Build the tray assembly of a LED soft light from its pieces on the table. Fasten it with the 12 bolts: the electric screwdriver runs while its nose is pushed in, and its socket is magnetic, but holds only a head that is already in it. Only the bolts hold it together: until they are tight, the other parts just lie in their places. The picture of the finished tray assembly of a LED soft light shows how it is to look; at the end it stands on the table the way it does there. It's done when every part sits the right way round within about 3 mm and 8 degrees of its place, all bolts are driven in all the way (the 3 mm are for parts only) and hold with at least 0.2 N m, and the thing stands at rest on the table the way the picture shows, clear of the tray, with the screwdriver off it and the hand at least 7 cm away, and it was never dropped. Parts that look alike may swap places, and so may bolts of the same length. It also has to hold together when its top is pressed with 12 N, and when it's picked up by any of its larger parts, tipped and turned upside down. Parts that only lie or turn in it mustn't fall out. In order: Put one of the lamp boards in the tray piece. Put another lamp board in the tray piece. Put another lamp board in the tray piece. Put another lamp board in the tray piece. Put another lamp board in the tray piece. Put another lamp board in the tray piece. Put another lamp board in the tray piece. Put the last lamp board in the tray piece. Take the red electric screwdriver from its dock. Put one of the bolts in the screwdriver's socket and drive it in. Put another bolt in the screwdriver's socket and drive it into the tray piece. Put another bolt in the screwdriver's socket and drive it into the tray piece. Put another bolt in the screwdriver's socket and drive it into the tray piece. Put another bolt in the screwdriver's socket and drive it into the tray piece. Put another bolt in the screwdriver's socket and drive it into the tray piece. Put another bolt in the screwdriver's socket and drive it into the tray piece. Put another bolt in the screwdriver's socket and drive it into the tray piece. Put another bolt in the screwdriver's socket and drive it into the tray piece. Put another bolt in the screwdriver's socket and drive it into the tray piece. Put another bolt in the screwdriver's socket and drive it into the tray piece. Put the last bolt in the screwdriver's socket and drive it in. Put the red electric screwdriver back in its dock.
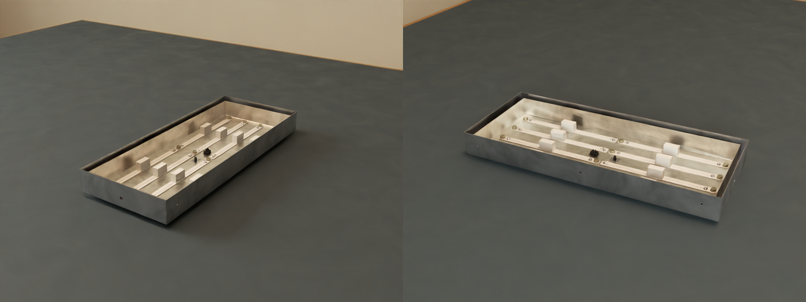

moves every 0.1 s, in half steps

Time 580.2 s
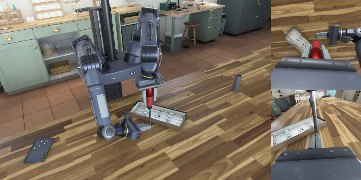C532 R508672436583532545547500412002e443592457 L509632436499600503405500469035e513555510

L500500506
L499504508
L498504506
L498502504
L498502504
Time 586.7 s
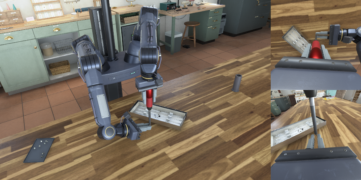C532 R508672436583532545548500412010e443592457 L509634437499600502405499468035e513555511

L495470524
L490484556
R492498503499502502503 L485500585502500501500
R478500502498508506500 L478506603
R455500499495516511500e488456502 L473508608
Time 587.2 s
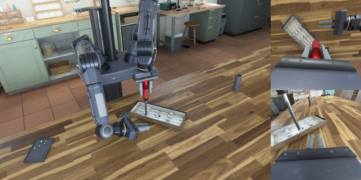C532 R505672436584535541544501410010e442590456 L505632455498600502405499468035e514540521

R431496496493526517500 L472510605
R412494492493534523503 L473510603
R402498491494538526495 L478506603
R396500490493540527500e464426514 L480506608
R393498491494542530500 L482506607
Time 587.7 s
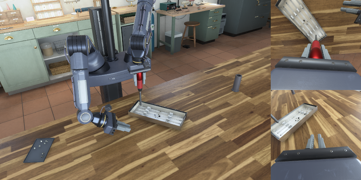C532 R480672434583555510512501401013e433570458 L498635483498600503405499468035e513527537

R391496492498542532500 L484512593
R390498494501542529504 L487522564
R388500493503542529500e480452522 L492532536
R388498493507542531500 L497536514
R393498493508542529500 L500532504
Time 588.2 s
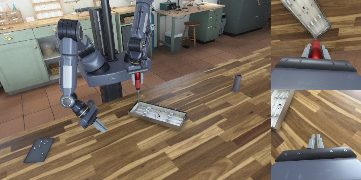C532 R451671431563576482472501404007e426555464 L495643495498600503405499468035e512525541

R392500489510542528500 L498520504
R389502487512544529500e501480513 L498510504
R385502490515546528500 L498504504
R386504495517546526500 L501502503
R385502496520544525500
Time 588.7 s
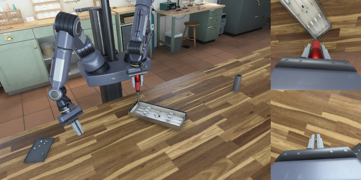C532 R420673428532591474435502424007e424549468 L495646495498600503405499468035e511526538

R385500496521544524500e522512494
R383500496522544520500
R383502496525544519500
R385502496527544518500
R390502494526544515500e515568467
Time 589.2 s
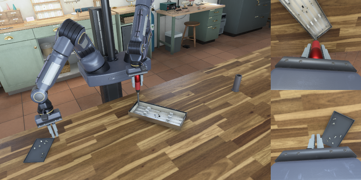C532 R389673426507599489410502456007e429556464 L495646495498600503405499468035e511526538

R395504494527544513500
R405508496526540511500
R428516497519532508500
R453524498513522505500
R478530500
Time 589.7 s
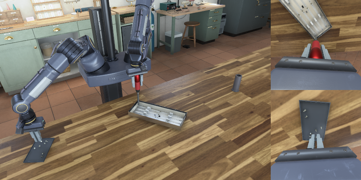C532 R370677424499600506401500483007e425574456 L495646495498600503405499468035e511526539

R497526503
R501512503
hold
hold
hold
hold
hold
hold
hold
R501498503
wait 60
R501500503
